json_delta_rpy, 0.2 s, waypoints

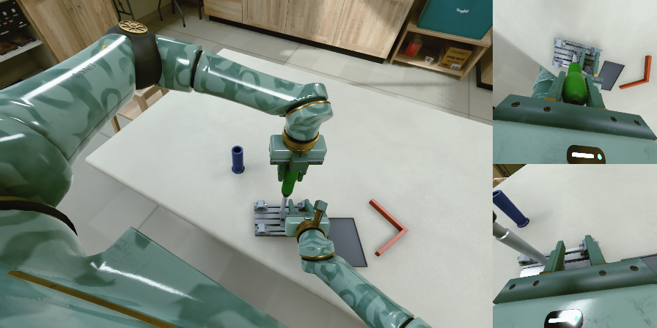R 488 78 61, 77 44 -47, 50 -86 0, 39. L 445 115 236, 1 0 -100, 50 -87 1, 36. Base. Camera 98 38 719, 53 31 -79, 50 -87 0

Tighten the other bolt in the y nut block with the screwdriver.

{"right": {"position": {"x": 0.3, "y": -0.4, "z": -0.9}, "rotation": {"roll": 0.1, "pitch": 0.0, "yaw": -0.1}}, "left": {"position": {"x": 0.5, "y": 0.3, "z": 1.9}, "rotation": {"roll": -0.3, "pitch": 0.4, "yaw": 0.0}, "grip": 0.24}, "base": {"forward": -0.3, "left": 0.6, "turn_left": 0.0}}
